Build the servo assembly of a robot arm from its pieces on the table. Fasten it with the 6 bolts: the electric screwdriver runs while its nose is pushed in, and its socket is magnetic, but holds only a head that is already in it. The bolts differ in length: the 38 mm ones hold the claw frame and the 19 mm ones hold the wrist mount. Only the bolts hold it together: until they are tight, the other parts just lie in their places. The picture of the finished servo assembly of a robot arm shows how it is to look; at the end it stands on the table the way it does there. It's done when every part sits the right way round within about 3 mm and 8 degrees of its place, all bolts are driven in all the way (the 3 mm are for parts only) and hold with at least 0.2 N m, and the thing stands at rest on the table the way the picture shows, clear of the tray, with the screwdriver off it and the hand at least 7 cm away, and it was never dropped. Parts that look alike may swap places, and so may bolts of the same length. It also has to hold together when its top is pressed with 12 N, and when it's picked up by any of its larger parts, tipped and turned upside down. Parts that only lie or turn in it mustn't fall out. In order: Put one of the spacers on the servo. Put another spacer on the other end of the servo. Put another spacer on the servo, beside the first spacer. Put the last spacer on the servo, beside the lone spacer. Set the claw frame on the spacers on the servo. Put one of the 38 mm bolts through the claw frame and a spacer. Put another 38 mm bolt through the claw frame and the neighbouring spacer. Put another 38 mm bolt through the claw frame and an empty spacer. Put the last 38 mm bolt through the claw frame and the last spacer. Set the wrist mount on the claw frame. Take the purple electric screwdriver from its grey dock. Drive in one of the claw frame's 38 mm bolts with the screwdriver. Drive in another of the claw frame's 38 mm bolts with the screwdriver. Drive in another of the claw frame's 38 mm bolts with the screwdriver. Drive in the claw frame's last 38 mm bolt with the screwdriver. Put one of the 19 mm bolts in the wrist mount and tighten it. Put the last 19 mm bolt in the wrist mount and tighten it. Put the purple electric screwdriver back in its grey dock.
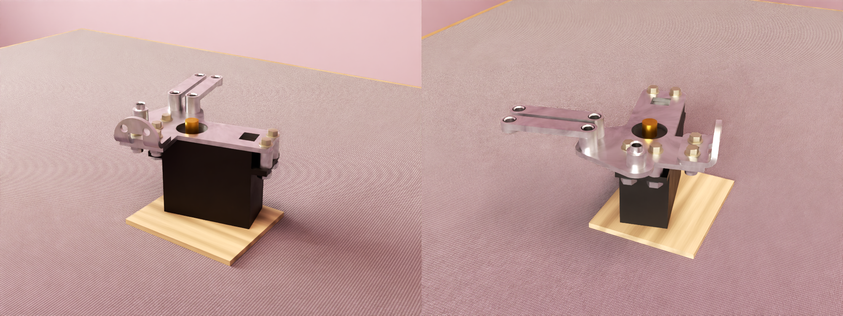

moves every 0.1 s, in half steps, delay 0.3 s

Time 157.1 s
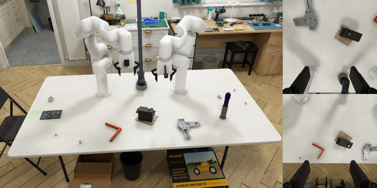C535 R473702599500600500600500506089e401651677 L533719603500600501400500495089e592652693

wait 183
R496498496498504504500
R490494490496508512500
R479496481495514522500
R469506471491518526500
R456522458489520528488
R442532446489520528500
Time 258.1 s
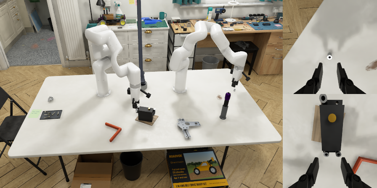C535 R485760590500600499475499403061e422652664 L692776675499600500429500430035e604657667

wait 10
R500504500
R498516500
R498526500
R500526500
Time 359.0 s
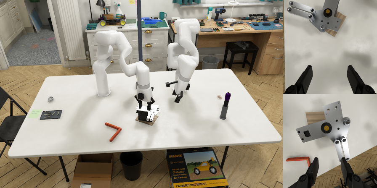C535 R497747568503600493583494444057e435656658 L553746589471596498495500600079e575651690

R403504520498530494504
R403506518498528494500
R405508517500526496506e417500529
R405508517500526496500
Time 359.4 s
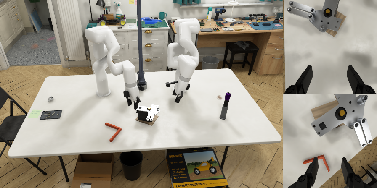C535 R476747573506599490565489425056e416651665 L553746589471596498495500600079e575651690

R402508516500526496500
R395508516500526496500
R395510516500524494504
R399512518500524494500
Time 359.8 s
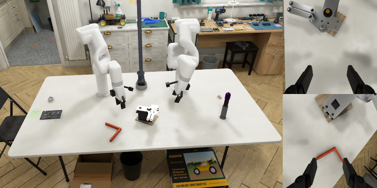C535 R455749576508599488549486414062e399652672 L553746589471596498495500600079e575651690

R399514520500524496500
R401512520500524496500
R401514522500524494503
R403516524500524494500
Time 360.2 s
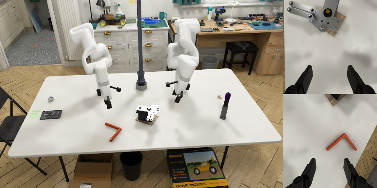C535 R432751580510598486531483406066e389655683 L553746589471596498495500600079e575651690

R405518527500522496500
R401518528500524496500
R407516525500522494500
R403514526500524494500e497514534
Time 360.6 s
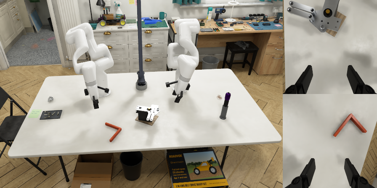C535 R411755585511598483513482403069e385659694 L553746589471596498495500600079e575651690

R403516524500524494500
R401520522500524494500
R401520522502524494500
R403516524502524494500
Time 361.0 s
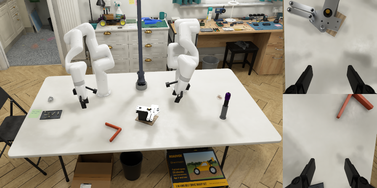C535 R388758591513597480493481402069e384662702 L553746589471596498495500600079e575651690

R403514526500526492500
R409518529500526492500
R405522531502528492500
R407524533502528492500
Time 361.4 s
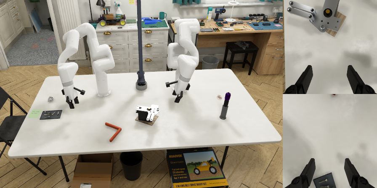C535 R369762595515597479477483404069e385662702 L553746589471596498495500600079e575651690

R407526535502530492500e480506493
R407524535502532490500
R413522529502532488500
R417520527502534488500
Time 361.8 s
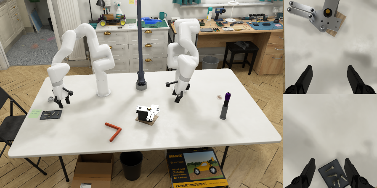C535 R349767602517596476456486411069e382662700 L553746589471596498495500600079e575651690

R429522523502534488500
R439524518502534488500
R454524514504532488500
R464524511504528490500
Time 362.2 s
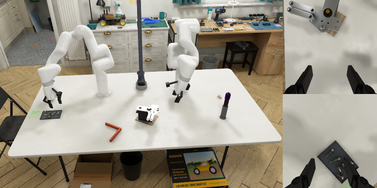C535 R330772608519594473434492425069e375666699 L553746589471596498495500600079e575651690

R478518507502518494500
hold
hold
hold
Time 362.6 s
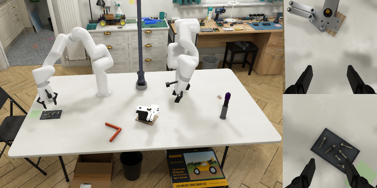C535 R321777611522593470419500441069e370669698 L553746589471596498495500600079e575651690

hold
hold
hold
hold
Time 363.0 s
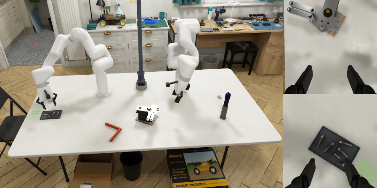C535 R320777612521593470419500442069e370669698 L553746589471596498495500600079e575651690

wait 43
R500500500500502500500
R504492496506508502500
R510486490514514503487
R523480479518520505500
R533484477522526505471
R539490469522528507500
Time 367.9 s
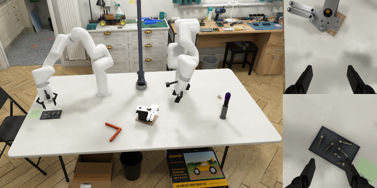C535 R321776610518595473416501446069e372666695 L553746589471596498495500600079e575651690

R543498462522526509477
R541506467522526509500
R537510467520528511500
R527516475518526511500
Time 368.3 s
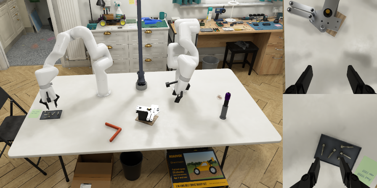C535 R329774604509599487407504465039e380658682 L553746589471596498495500600079e575651690

R519518481514522509500
R508514492510514508500
hold
hold
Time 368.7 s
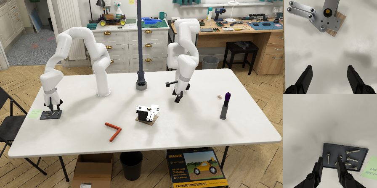C535 R335777599500600500401500485035e383657672 L553746589471596498495500600079e575651690

hold
hold
R500500500
hold
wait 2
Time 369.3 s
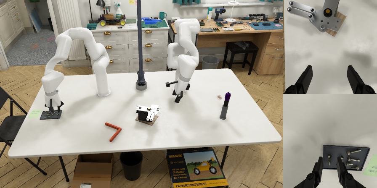C535 R335778598499600501401499485035e383657671 L553746589471596498495500600079e575651690

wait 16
R500504500500500500491
R502516500500498498500
R504528500500496498487
R502530500
R502528498500498500500
R500526500
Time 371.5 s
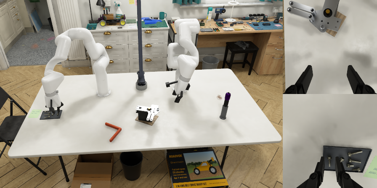C535 R335781598500600501401500484021e380658671 L553746589471596498495500600079e575651690

R502520500
R500510502
R500506502
hold
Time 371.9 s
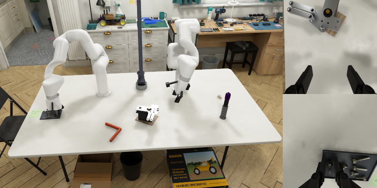C535 R335786598500600501401500483021e375661670 L553746589471596498495500600079e575651690

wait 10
R500502500500498500500
R502500498
hold
hold
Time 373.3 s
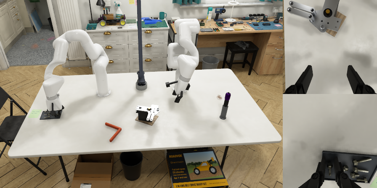C535 R335787598500600501401500483021e375661671 L553746589471596498495500600079e575651690

hold
R500500500500500502479
Re506496494
hold
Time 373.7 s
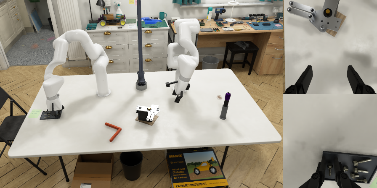C535 R336787598500600501402500482021e375661671 L553746589471596498495500600079e575651690

R500502500
hold
hold
hold
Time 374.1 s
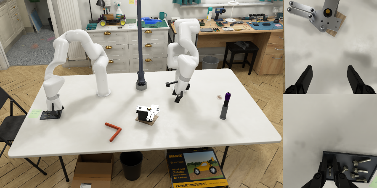C535 R336786598499600501402499482014e376661670 L553746589471596498495500600079e575651690

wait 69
R500500500
R502488502
R502470502
R500452500
